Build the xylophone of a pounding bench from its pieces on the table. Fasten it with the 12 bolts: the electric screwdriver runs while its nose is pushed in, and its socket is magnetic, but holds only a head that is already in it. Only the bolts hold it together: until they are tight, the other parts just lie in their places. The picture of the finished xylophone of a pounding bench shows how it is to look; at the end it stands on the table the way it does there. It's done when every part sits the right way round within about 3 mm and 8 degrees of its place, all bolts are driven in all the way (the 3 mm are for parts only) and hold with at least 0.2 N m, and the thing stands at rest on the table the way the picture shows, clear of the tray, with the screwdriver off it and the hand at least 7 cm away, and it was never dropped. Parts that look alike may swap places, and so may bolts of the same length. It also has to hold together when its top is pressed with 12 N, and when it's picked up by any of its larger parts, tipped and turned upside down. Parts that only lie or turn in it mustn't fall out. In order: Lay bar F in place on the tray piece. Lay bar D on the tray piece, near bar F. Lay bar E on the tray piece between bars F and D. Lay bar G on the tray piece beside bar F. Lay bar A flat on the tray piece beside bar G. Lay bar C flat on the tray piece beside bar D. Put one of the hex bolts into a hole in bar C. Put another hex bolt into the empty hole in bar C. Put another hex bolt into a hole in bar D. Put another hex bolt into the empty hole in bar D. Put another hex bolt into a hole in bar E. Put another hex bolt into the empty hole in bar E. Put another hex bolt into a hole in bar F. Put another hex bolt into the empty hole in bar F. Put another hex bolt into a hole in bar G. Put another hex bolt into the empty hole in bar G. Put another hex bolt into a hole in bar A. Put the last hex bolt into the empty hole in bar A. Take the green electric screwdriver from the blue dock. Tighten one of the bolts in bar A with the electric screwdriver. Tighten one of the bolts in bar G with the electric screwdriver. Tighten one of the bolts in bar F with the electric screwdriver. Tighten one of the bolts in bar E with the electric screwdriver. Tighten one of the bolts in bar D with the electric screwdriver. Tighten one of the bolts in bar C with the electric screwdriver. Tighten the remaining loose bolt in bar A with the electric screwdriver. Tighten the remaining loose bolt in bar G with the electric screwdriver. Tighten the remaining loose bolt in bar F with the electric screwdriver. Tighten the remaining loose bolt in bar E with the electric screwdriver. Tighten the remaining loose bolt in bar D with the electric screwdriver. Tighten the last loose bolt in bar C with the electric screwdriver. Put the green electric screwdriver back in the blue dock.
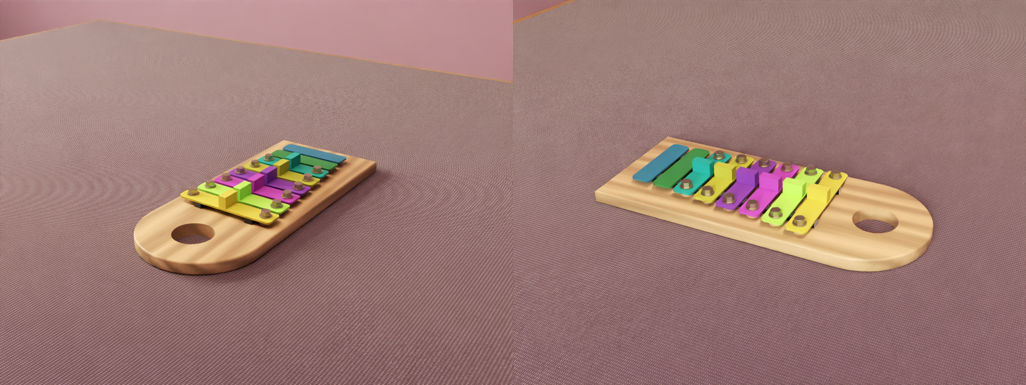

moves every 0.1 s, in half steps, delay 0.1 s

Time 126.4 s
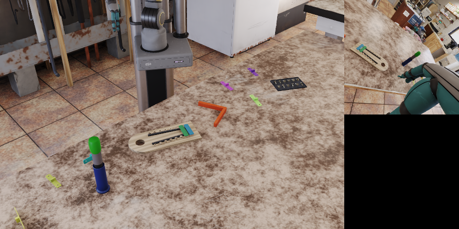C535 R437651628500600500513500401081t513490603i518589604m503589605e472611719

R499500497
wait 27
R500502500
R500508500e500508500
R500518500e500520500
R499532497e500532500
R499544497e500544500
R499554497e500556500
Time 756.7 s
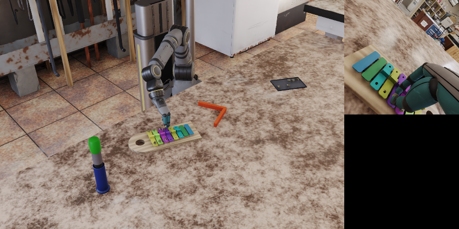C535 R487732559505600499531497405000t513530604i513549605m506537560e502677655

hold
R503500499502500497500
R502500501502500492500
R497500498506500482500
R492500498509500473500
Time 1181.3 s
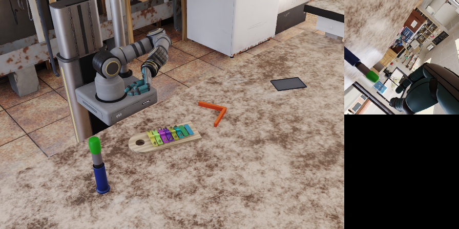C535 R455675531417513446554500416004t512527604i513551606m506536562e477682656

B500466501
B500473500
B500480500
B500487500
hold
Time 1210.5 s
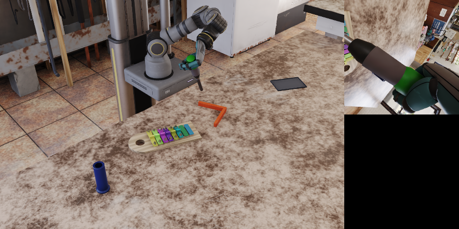C535 R504668563411543488522521405000t512537601i518541603m503537601e530661667

hold
hold
hold
hold
hold
hold
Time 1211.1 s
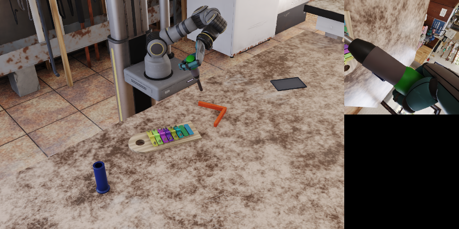C535 R503668563411543488522521405000t513536601i518541603m503537601e530661667

hold
hold
Ri498478486
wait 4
R500508500
R500520500
R500544500
R500566500
R498582499
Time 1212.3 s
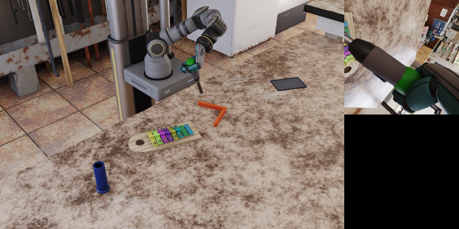C535 R503674563411543489522521405000t513536601i518541603m503537601e531663668

R497584501
R497572501
R499554502
R500532500
hold
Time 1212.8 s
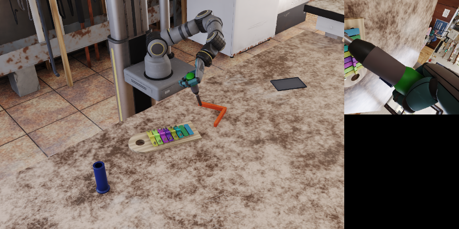C535 R503687563410543489522521405000t513536601i518541603m503537601e533667670

hold
hold
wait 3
Re495488501
R498500499e481462500
Re463436499
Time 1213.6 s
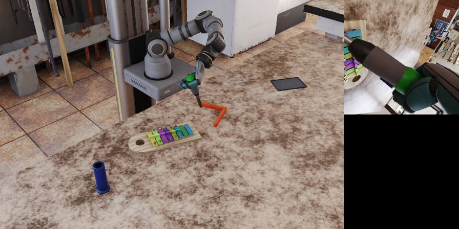C535 R503688563411543489522521405000t513536601i518541603m503537601e533666671

Re451422496
Re442420491
Re438424486
Re433428479
Re429432474
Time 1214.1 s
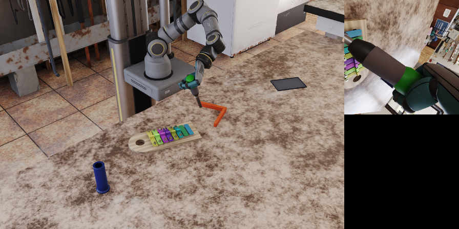C535 R503689563410543489522521405000t513536601i518541603m503537601e522651669

Re428438469
Ri498477486e426446465
Re427454463
Re429462462
Re435470461
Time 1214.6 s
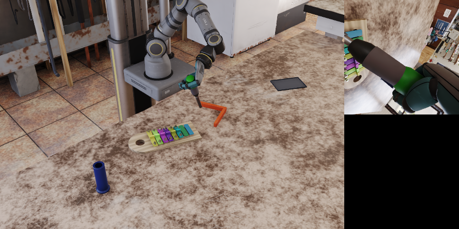C535 R503689563410543489522521405000t513536601i517541603m503537601e511642663

Ri498477485e440478464
Re453484470
hold
R502496501
hold
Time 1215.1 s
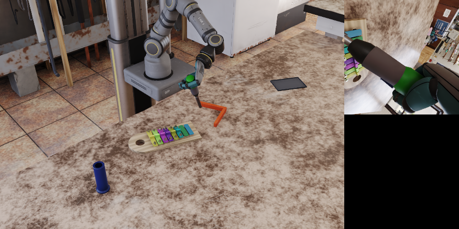C535 R503689563410543489522521405000t513536601i517541603m504537601e500637657

hold
hold
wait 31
R495498497497500501500
R488494497495500501500
R475490495485500505500
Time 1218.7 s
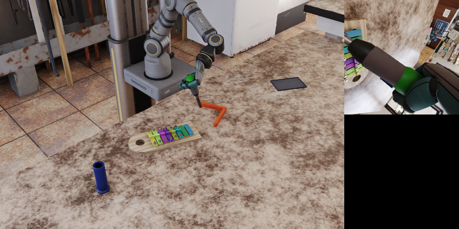C535 R503689563410543488522520405000t513536601i517541603m504537601e499637657

R462484494476500509500t505518492
R450482494468500511500
R444478492462500512500i498477485
R441478490460500513500
R439478489459502515500
